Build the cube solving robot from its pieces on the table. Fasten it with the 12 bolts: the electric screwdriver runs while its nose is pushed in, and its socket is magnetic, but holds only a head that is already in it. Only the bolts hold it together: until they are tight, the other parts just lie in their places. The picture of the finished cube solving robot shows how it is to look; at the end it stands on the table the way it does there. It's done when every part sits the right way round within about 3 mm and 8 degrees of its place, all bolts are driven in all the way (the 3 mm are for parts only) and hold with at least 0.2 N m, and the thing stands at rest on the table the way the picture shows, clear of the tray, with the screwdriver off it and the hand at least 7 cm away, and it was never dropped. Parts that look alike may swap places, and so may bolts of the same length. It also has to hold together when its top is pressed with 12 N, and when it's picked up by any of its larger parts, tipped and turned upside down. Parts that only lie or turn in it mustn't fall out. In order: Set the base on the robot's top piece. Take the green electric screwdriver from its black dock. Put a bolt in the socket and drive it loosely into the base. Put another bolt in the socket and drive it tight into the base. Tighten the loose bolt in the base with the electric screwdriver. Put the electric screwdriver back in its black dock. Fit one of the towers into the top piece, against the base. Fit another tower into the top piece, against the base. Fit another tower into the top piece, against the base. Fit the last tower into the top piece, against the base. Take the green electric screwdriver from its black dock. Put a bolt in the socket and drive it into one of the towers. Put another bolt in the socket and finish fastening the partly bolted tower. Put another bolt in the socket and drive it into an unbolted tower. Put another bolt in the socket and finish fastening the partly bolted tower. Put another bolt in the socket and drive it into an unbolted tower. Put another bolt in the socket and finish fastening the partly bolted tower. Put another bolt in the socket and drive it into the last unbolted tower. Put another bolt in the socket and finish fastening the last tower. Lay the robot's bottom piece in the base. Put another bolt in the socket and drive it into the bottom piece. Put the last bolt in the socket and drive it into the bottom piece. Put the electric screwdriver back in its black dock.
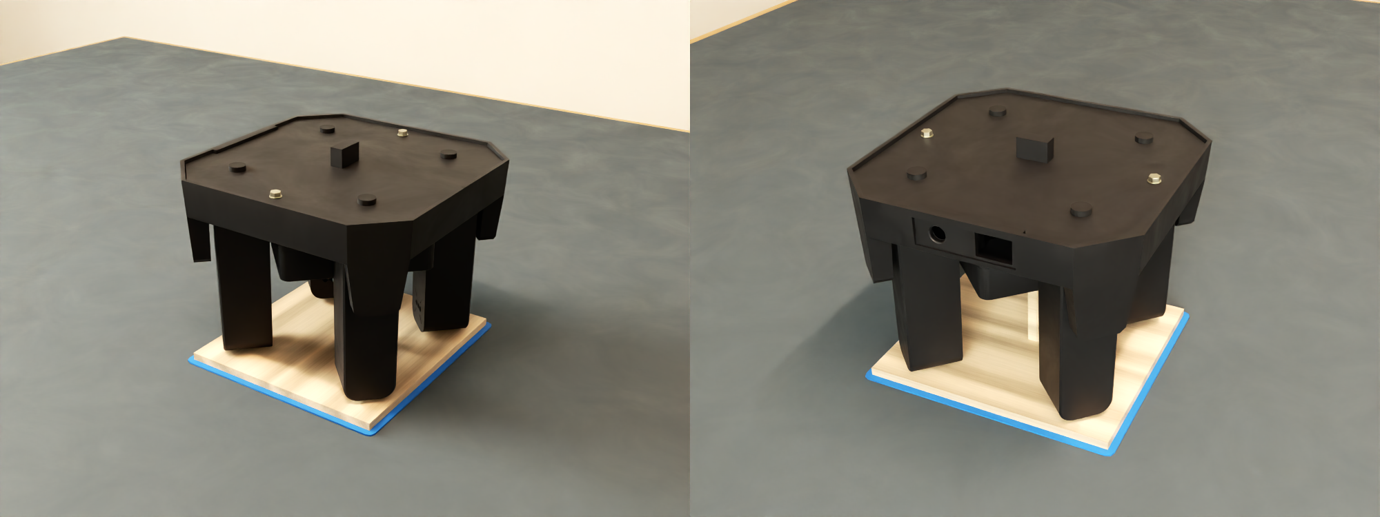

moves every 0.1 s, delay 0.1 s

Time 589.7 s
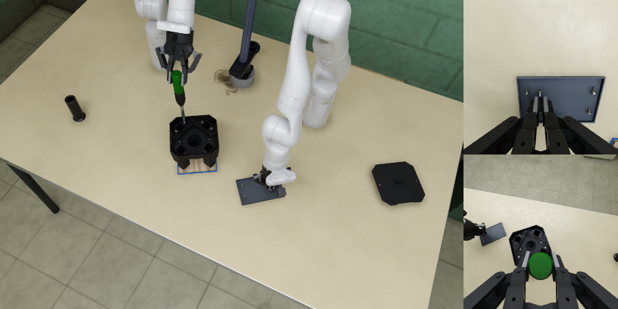C559 R464723453488585449403501525030e435630558 L536799405500600500402500480005e553647430

hold
L500503501
R500500501 L501506501
R500501501 L501507501
R500502501 L500506500
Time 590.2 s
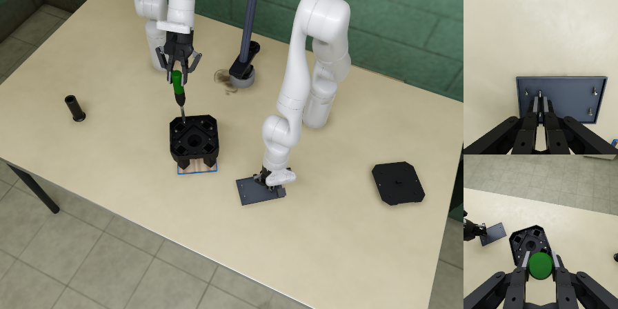C559 R464723453488585449403501525030e435630558 L536801405500600500402500480005e552648429

R500503501 L500505501
R500504501 L500504500
R500503500 L500502500
R500502500
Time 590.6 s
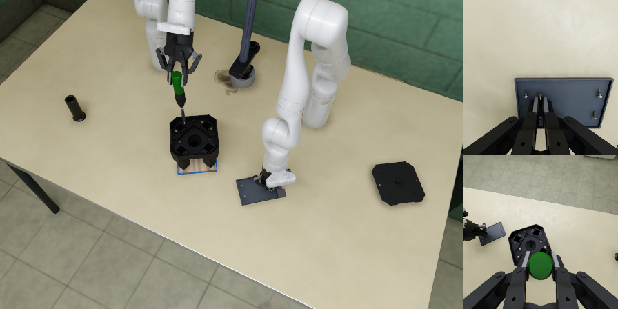C559 R463725453488585449403501525030e435630558 L536802405500600500402500480005e551649427

R500501500
hold
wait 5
R500501500
R500504500
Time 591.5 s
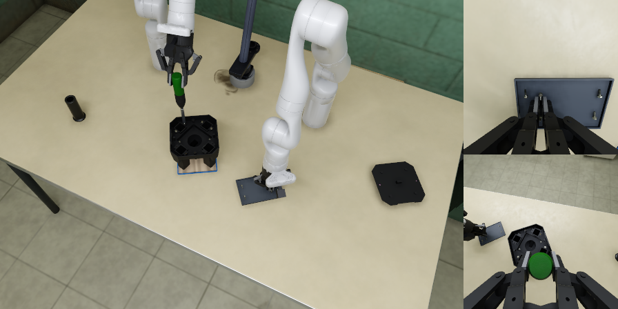C559 R463725453488585449403501525030e435630557 L536802405500600500402500480004e551649427

R500506500
R501506500
R500507500
R500506500
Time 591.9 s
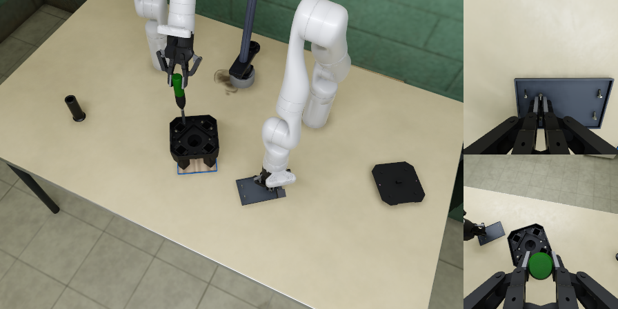C559 R464727453488585449403501525030e435630556 L536802405500600500402500480004e551649427

hold
R499506500
hold
hold
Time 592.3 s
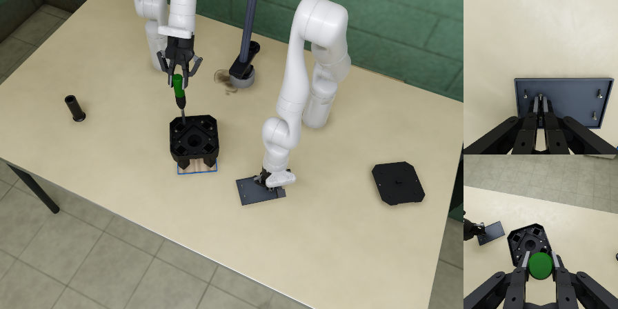C559 R464727453488585449403501525030e435630556 L536802405500600500402500480004e551649427

R499506500
hold
hold
hold
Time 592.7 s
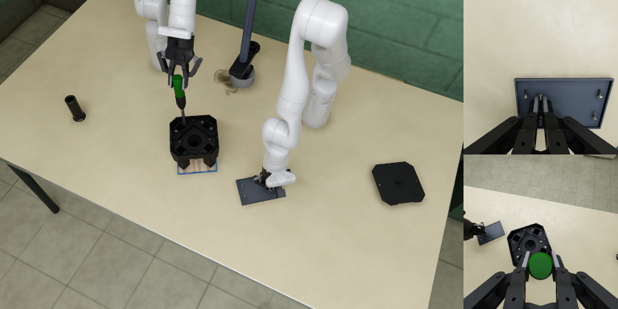C559 R464727453488585449403501525030e434630555 L536802405500600500402500480004e551649427

R499506500
hold
hold
R499506501
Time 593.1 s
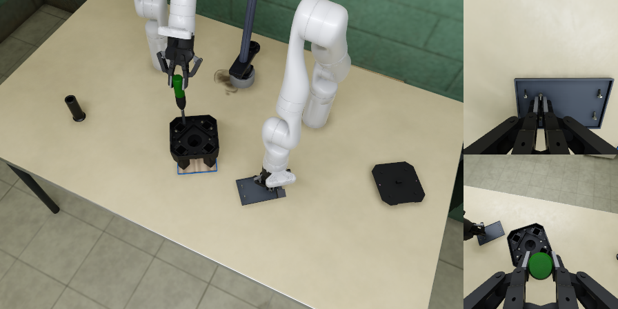C559 R464728453488585449403501525030e434630555 L536802405500600500402500480004e551649427

hold
R499506500
hold
R499506500
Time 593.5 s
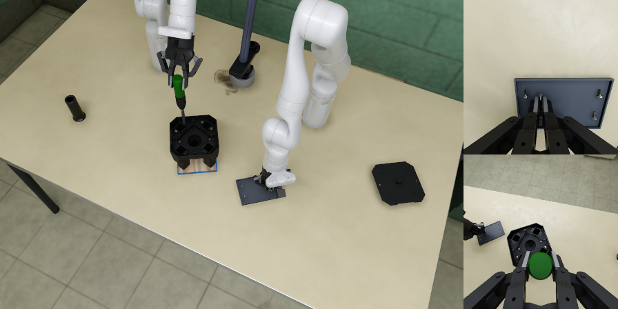C559 R464728453488585449403501525030e434630555 L536802405500600500402500480004e551649427

hold
hold
R499506500
hold
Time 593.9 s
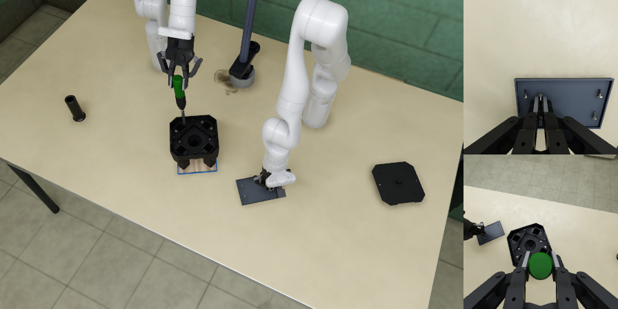C559 R464728453488585449403501525030e434630555 L536802405500600500402500480004e551649427

R499506500
hold
R499506501
hold
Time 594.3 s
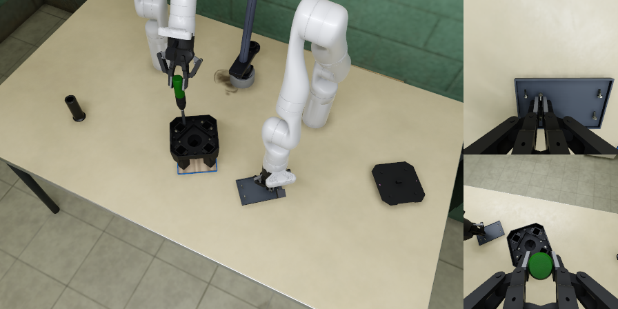C559 R464728453488585449403501525030e434630555 L536802405500600500402500480004e551649427

R499506500
R499506500
hold
R499507501
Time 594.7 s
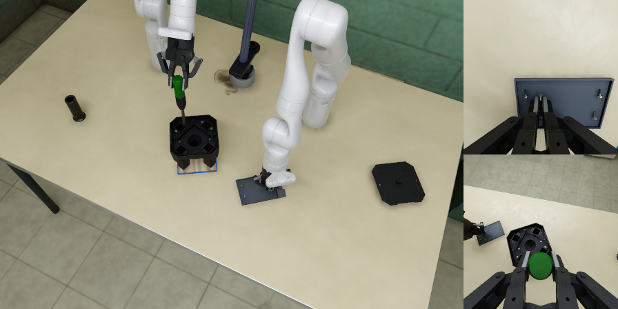C559 R464728453488585449403501524030e434630555 L536802405500600500402500480004e551649427

hold
R499506500
hold
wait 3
R499507500
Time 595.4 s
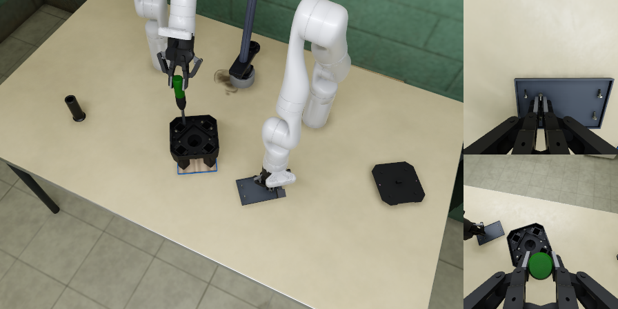C559 R464728453488585449403501525030e434630555 L536802405500600500402500480004e551649427

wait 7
L500501500500500500495
R499505500
R499504500
R499502500
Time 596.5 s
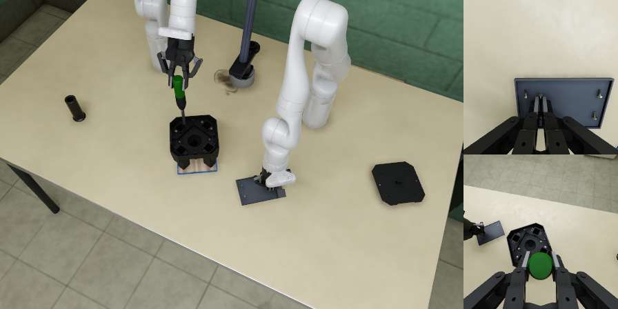C559 R464728453488585449403501525030e434630555 L536802405500600500402500480002e551649427

R499500500
R499496500
R499492500
R499491500
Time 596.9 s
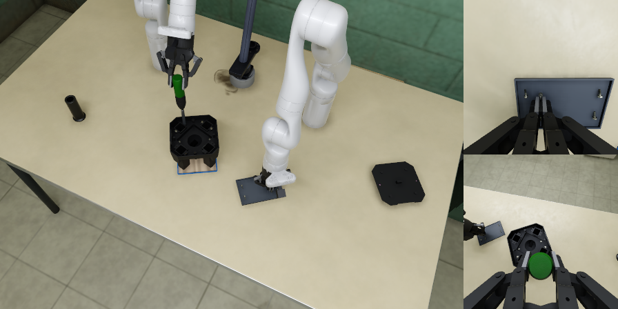C559 R464727453488585449403501525030e435630557 L536802405500600500402500480002e551649427

hold
hold
hold
hold
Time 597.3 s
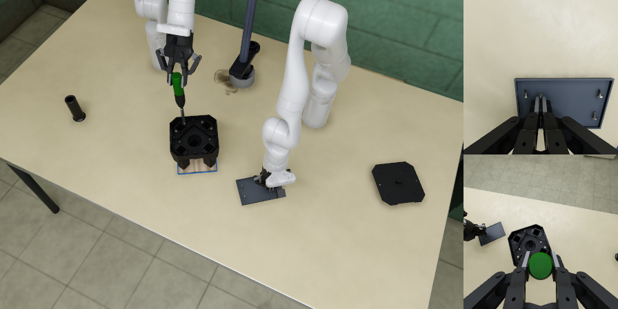C559 R463725453488585449403501525030e435630557 L536802405500600500402500480002e551649427

hold
hold
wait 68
R501497500 L500499500
R502494499 L500497500
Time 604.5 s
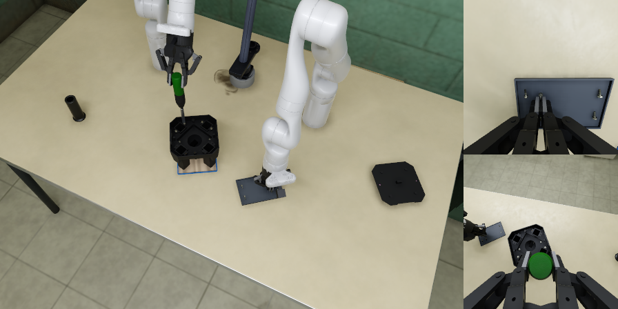C559 R463725453488585449403501525030e435630557 L536802405500600500402500480002e551649428

R504488495 L499491499
R508482490500501500500 L499484499500502501500
R514477483 L497481500501505503500
R522475476500501500500 L496483500502508505500
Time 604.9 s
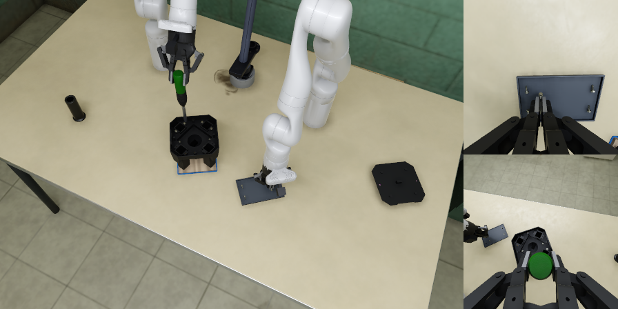C559 R467718449488585449403501525030e434630553 L535797405498600500401498483002e556645431

R528479470500502500500 L495487500503512507500
R532485465500502500500 L494490500503515509500
R532491462500502500500 L493493501503516510500
R533495461499502500500 L493494500503517511500e539505481
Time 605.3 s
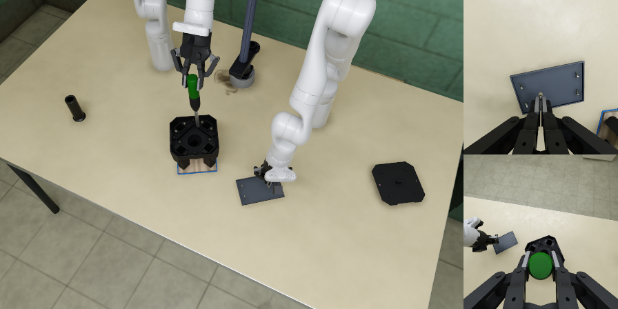C559 R480711435486586450404501528030e434633528 L533792405488599505401487504002e568644429

R532500461499502500500 L493496500503518512500
R530504462499502500500 L493496500502518513500
R528508465 L492496501501518513500
R525511472 L492495501500519514500
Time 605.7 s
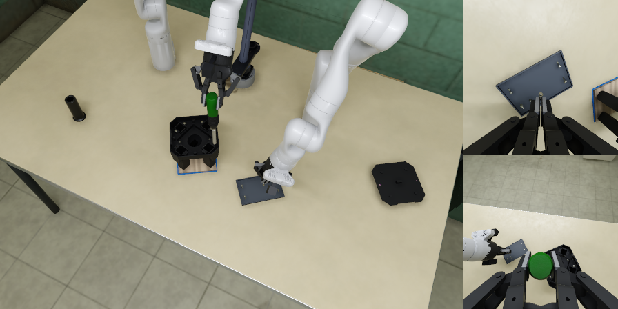C559 R493712418485586450405501531030e443641506 L530790406473596513409471529002e584647421

R520513478499500500500 L491495501500520516500
R512511486 L491494500499520517500
R507508493 L490495500498520518500
R502503496 L489495501496520519500
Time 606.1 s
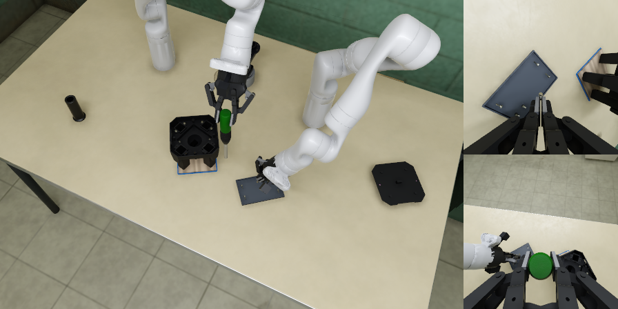C559 R499717412485585450405501531030e449646499 L526787406457588521431453555002e603656413

L488495502495521521500
L488494501494521522500
R500499501 L488494501493520522500
L488495502491519523500
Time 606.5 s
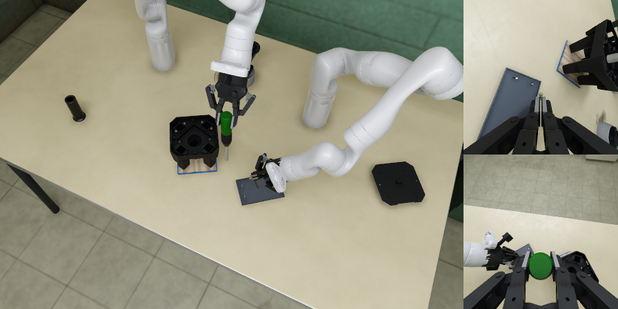C559 R499718411485585450405501531030e449646499 L521784407440574529468444577002e624673404

L489495502490518524500
L489495502490517524500
L488495502489516524500
L488495502488515525500
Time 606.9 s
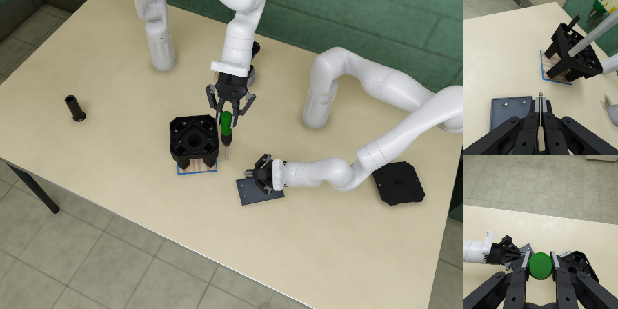C559 R499718411485585450405501531030e449646499 L516782407425556537509454588002e641700398

L489495502487513525500
L488494502486511525500
L487493503486510524500
L485492504488508521500
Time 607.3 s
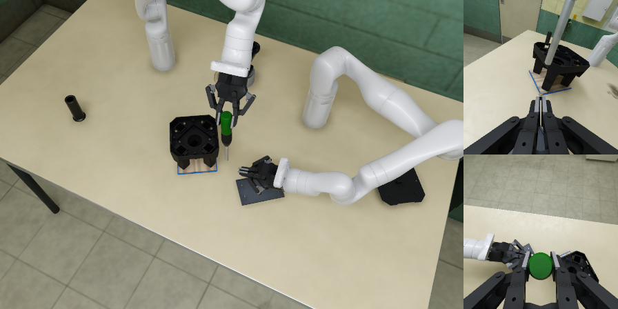C559 R499718411485585450405501531030e449646499 L511780408416534541537482591002e650730397

L483491505490506517500
R500499500 L483491506494503511500
L485492505497501505500
L490494504499500502500
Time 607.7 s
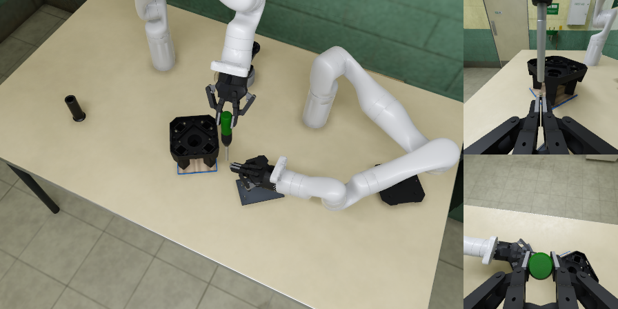C559 R499718411485585450405501531030e449646499 L504776410413523543544499590002e648743396

L494496503
L498497502
L499498501
hold
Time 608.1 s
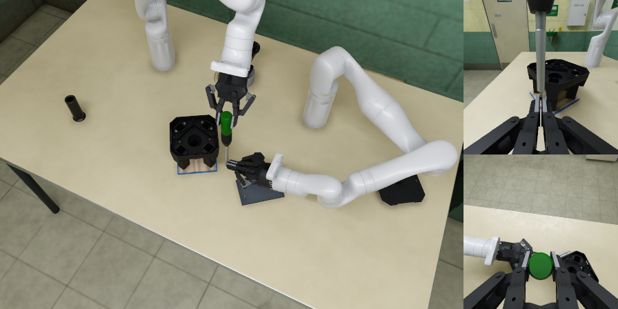C559 R499718411485585450405501531030e449646499 L502775411413523543544499590002e647743395

L500500500
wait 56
L500499500500500501500
L500499500501500502500
L500498500501500502500
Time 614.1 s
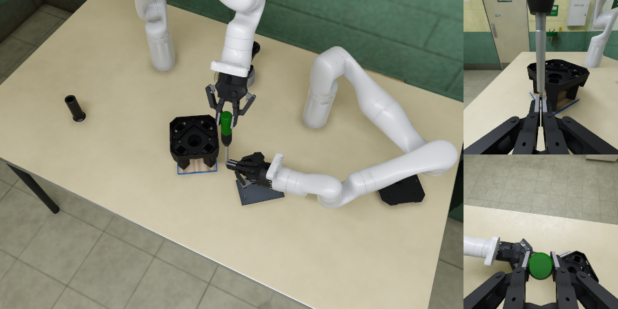C559 R499718411485585450405501531030e449646499 L502774411413522543544500590002e647744395

L500497500501500502500
L500497500
L500497500
L499497500
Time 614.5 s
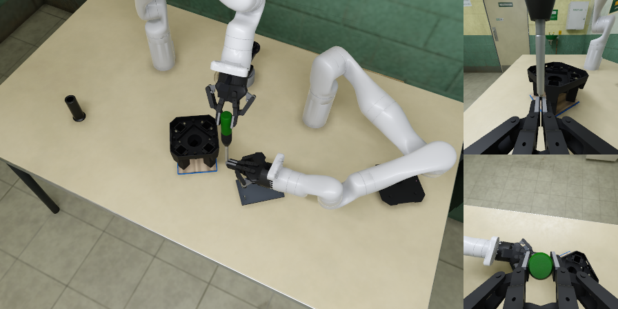C559 R499718411485585450405501531030e449646499 L502773411412520543544499590002e647746396

L499498501
L500499501
hold
hold
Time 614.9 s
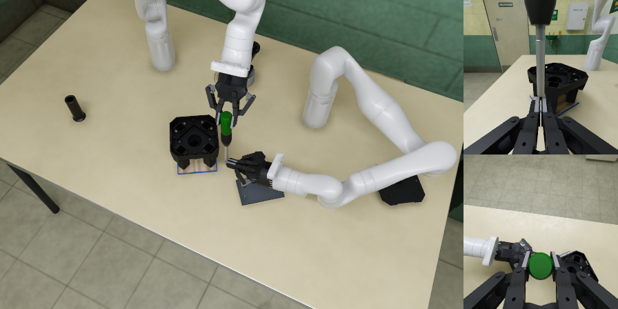C559 R499718411485585450405501531030e449646498 L502773411412520543544499590002e648745396

hold
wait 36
L500501500500500500514
L500501500500500500504
hold
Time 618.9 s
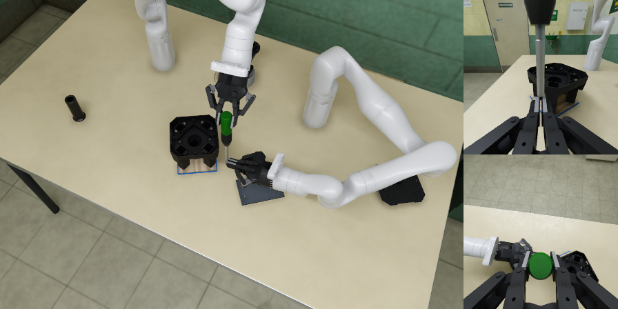C559 R499718411485585450405501531030e449646499 L502773411412520544544499590021e647745396

hold
hold
hold
hold
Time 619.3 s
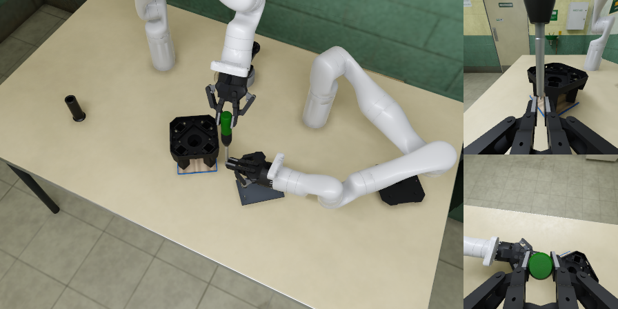C559 R499718411485585450405501531030e449646499 L502773411412520544544499590010e647745396

L502500499
L506500497
L512502495501500499500
L516503494503499496500
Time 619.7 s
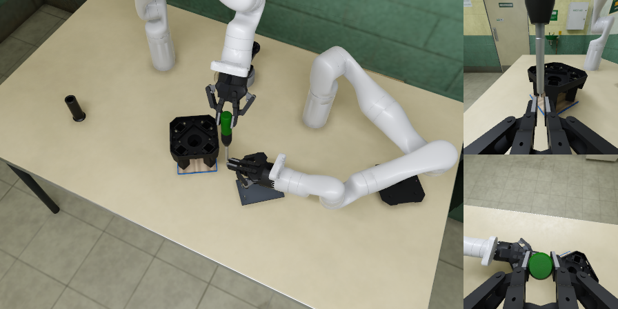C559 R499718411485585450405501531030e449646499 L506773410412520544544498590010e649745397

R497496501 L519504493506497490500
R493493503 L519505494509496484500e507457504
R484489506 L516505498512494479500
R475488510500499500500 L513506501514491475500
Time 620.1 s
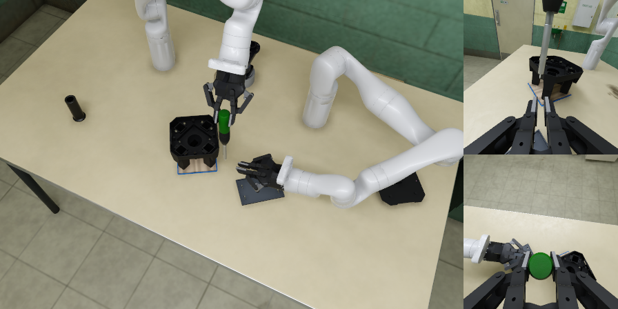C559 R496716413485585450405501531030e446644501 L513775408415533541536478591010e652728399

R465490512500498500500 L511506503514489473500
R460493514500497500500 L511507502514487472500
R457501516500497500500 L511507502513485473500
R458507517500497500500 L511507503512484474500
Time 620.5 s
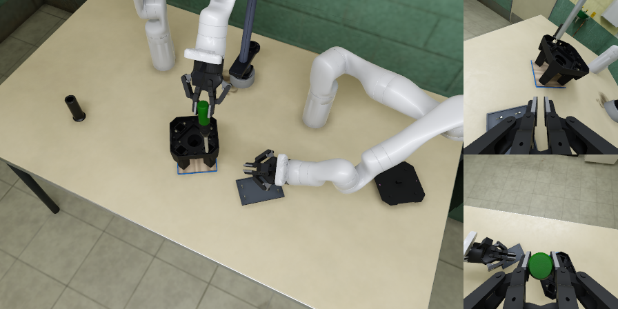C559 R479713418487585449404501527030e435637515 L517778409426557536503450587010e642694401

R464513515 L511507502511482474500
R471515511501499500500 L511507502510481475500
R482515507 L511508503509480476500
R491512504 L510508504508479477500
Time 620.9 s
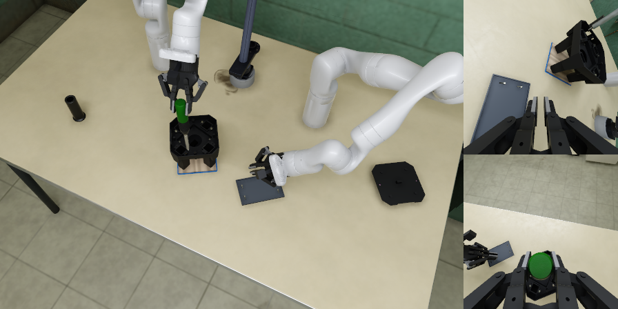C559 R466720423488585449403502525030e429634525 L522781410442577528460443572010e622667408

R498508502 L510507503506479478500e442452526
R500504500 L509506502504480480500
R500502500 L508507503503480481500e441465528
L508507503502480482503e439470529
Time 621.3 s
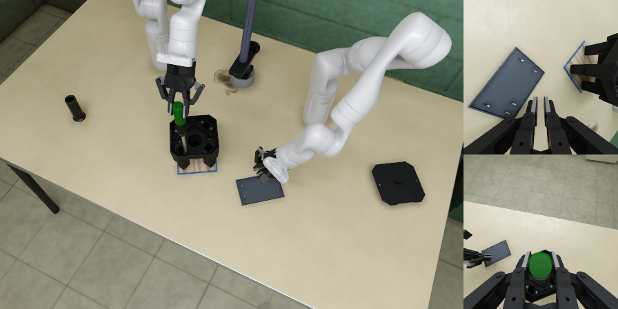C559 R466723423488585449403501525030e429634524 L526785412460589520425456549010e598650419

L507506503501481484500
L507505502500483485500e450482528
L506505503499484486494e449486528
L506504502498484488500e453489528
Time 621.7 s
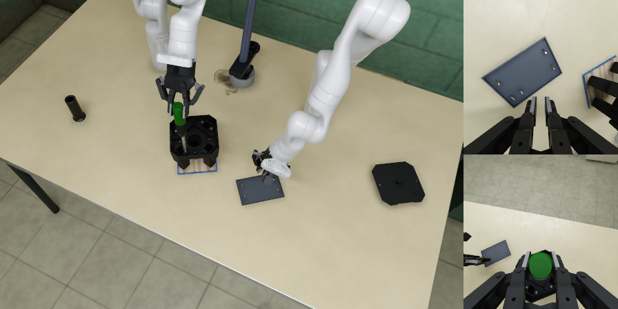C559 R466723423488585449403501525030e429634524 L529787413476596512407473525013e577642430

L506505502498484488500e456493526
L506505502498484488500e456496525
L505507503498485489500e457499523
L505507503497485489500
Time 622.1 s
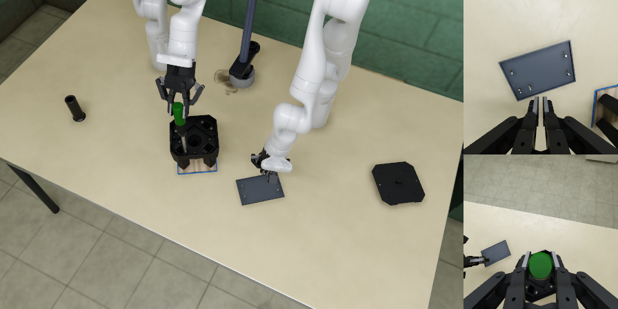C559 R466723423488585449403501525030e429634524 L531789413489599505401489502006e559640440

L506510503497487490500
L506514503497490492500
L506517504498493495500
L505517504499497497500
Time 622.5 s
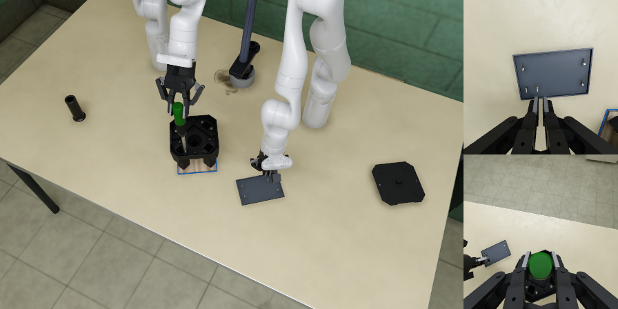C559 R466723423488585449403501525030e429634524 L533794415499600500401499486006e548643443

L504514503499499498500
L501508502
L500504501
L500503499
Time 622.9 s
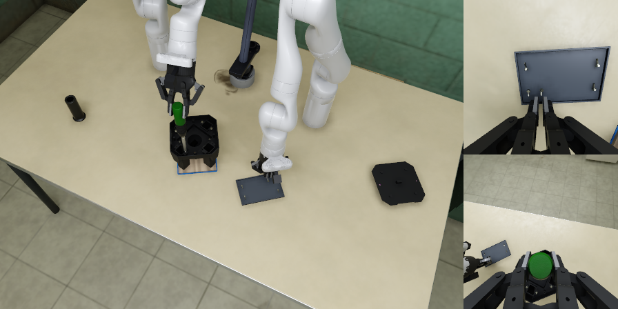C559 R466723423488585449403501525030e429634524 L534798415500600499401500485006e545645440

hold
hold
hold
hold
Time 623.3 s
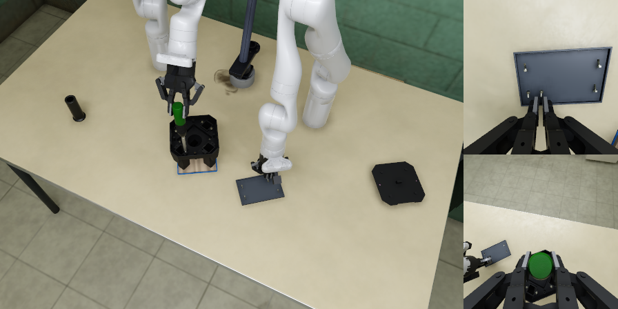C559 R466723423488585449403501525030e429634524 L534799415501600499401500485006e545645440

hold
hold
hold
hold
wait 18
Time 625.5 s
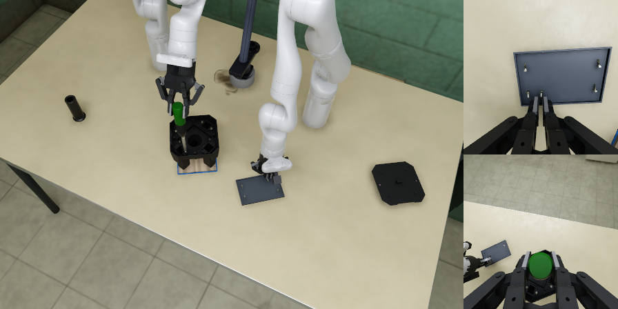C559 R466723423488585449403501525030e429634524 L534799415501600499401500485006e545645440

hold
hold
hold
hold
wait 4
